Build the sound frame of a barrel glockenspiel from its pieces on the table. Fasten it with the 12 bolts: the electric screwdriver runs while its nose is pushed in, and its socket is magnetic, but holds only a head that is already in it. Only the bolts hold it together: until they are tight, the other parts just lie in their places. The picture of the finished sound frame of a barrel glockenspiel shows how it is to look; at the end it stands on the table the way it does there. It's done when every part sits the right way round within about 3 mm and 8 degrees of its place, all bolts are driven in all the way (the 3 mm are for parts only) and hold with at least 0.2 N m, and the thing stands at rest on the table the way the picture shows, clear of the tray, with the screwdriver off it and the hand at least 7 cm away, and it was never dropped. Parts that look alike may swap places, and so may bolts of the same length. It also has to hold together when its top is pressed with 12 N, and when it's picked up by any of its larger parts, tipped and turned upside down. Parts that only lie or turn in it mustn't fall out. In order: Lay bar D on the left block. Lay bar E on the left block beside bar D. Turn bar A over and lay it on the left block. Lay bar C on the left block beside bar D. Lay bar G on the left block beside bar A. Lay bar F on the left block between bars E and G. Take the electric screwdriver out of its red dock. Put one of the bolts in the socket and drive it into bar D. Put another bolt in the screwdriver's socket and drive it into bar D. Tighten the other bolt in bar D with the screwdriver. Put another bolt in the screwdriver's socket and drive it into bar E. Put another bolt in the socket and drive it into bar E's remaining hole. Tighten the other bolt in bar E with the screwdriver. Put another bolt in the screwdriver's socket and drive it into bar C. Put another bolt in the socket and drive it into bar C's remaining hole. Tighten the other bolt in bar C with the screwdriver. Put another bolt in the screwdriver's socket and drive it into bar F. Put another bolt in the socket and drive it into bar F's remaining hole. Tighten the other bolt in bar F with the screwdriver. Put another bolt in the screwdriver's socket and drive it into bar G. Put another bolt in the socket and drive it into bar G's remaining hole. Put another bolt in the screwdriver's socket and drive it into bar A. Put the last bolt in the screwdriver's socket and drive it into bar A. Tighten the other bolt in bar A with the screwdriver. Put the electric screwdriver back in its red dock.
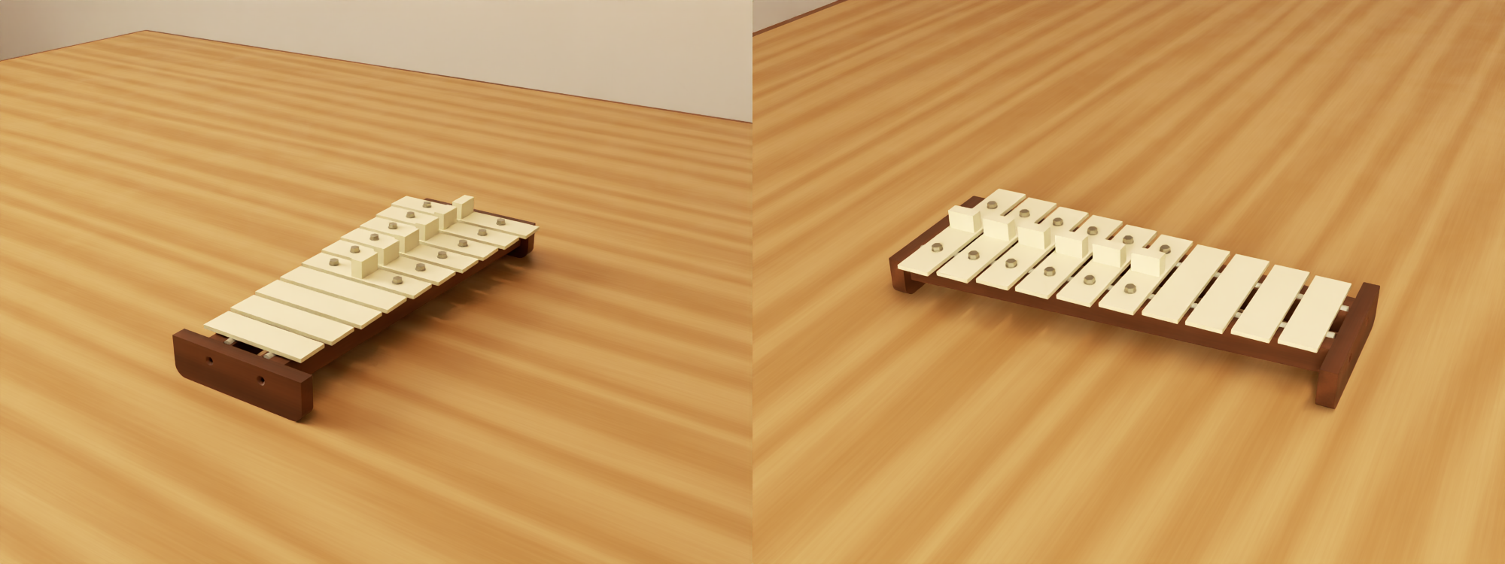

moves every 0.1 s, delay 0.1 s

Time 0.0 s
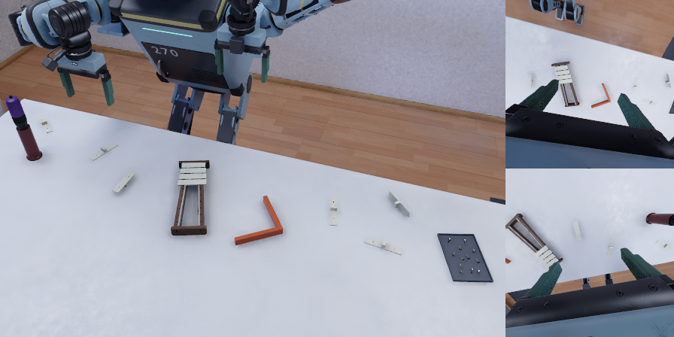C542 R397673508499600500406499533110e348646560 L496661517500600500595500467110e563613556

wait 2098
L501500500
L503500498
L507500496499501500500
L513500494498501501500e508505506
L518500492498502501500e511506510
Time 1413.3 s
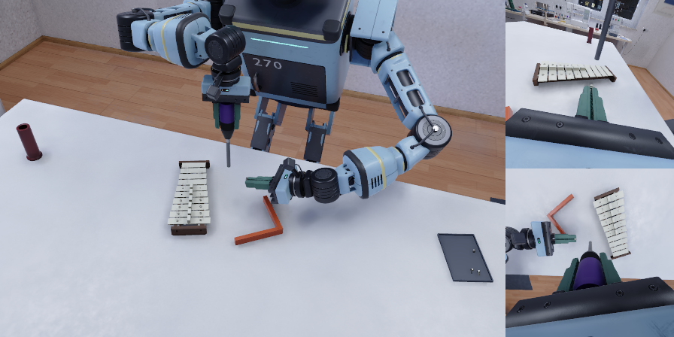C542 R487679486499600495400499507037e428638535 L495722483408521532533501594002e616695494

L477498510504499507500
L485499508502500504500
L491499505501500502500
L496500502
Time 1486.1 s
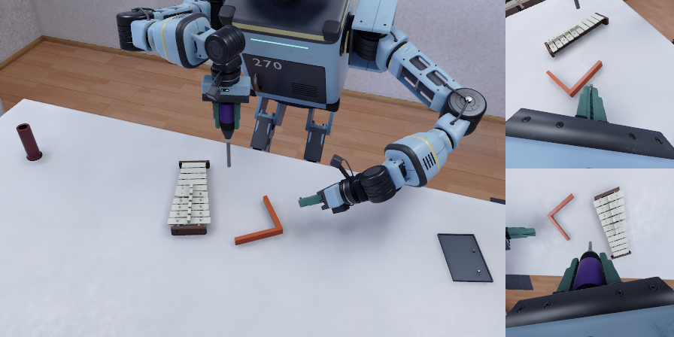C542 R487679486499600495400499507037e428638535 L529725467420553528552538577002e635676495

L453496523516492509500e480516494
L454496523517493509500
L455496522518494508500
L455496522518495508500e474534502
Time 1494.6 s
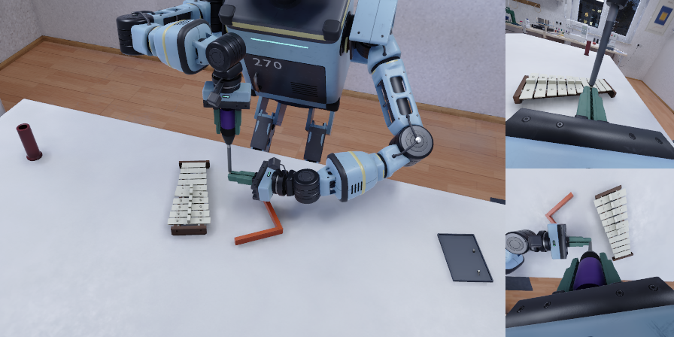C542 R487684486499600495400499507037e427640535 L487721487406513532532499595002e610702496

R501506500
R501507500
R501507500
hold
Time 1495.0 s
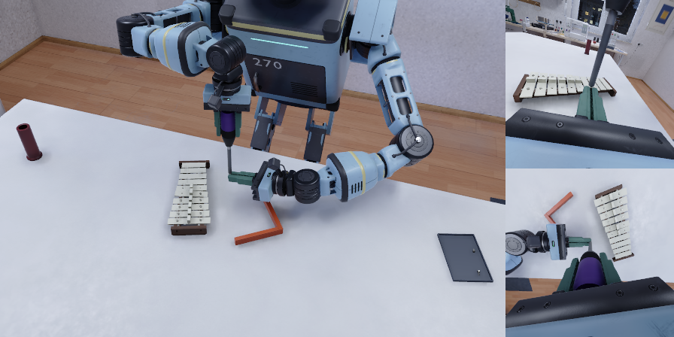C542 R488685486499600495400499507037e427641534 L487722487406513532532499595002e610702496

R500504500
R500501500
R500498500
R500497500
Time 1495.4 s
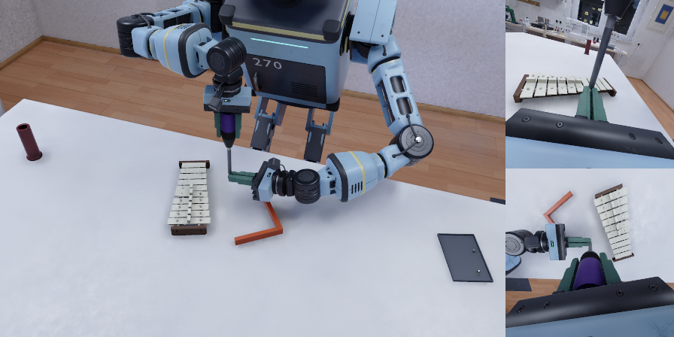C542 R487685486499600495400499507037e427641534 L487721487406513532533499595002e610702495

hold
hold
hold
hold
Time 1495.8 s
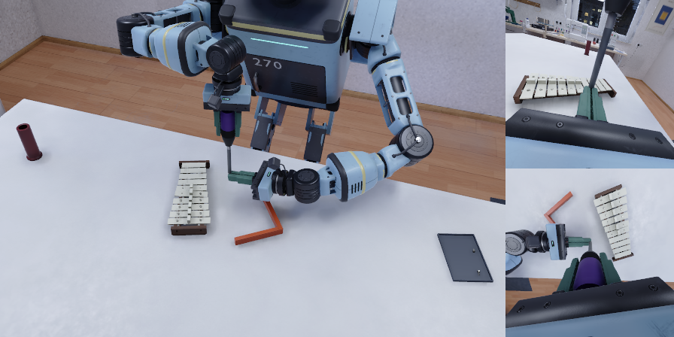C542 R487685486499600495400499507037e427641534 L487721487406513532532499595001e610702495

hold
R500500500
hold
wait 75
L500500500500500500516
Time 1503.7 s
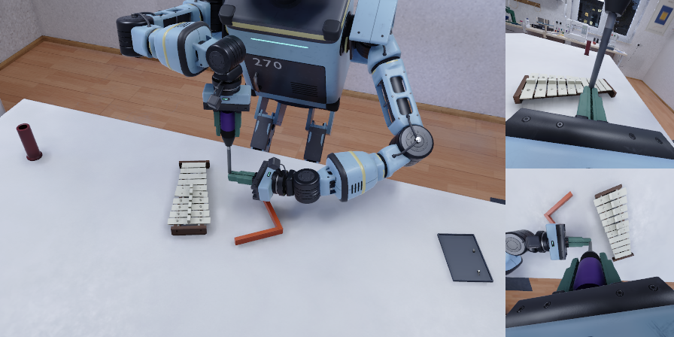C542 R487685486499600495400499507037e427641534 L487721487406513532532499595001e610702496

hold
hold
hold
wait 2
R499498501
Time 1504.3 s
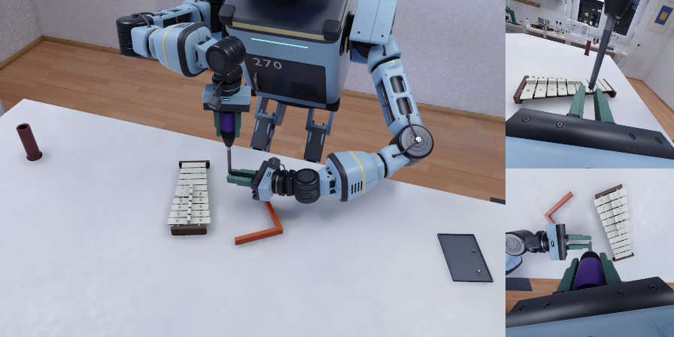C542 R487685486499600495400499507037e427641535 L487721487406513532532499595017e610702495

R495498502
R490498503 L501500500
R483499502 L505500498
R477500500 L507501495500500499500e505503504
